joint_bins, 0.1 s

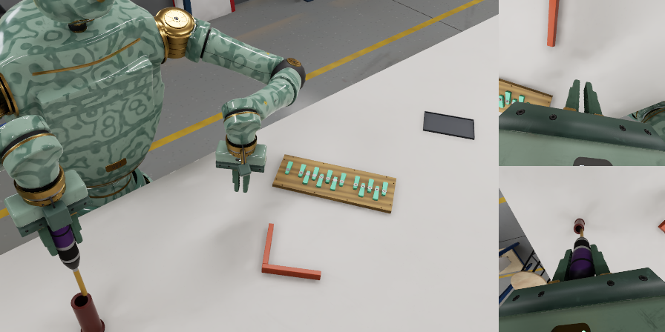R joints 126 41 -92 87 154 -130 95, 552 -238 1045, -1 0 -100, 0 100 0, 32. L joints 80 44 -65 116 125 -131 -110, 471 188 852, 0 0 -100, -71 -71 1, 10. Torso joints 207. Base. Camera 1152 -310 1704, -58 44 -68, 60 80 1

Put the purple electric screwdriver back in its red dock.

125 131 129 132 123 131 127 53 128 128 128 128 128 128 128 23 128 128 128 128
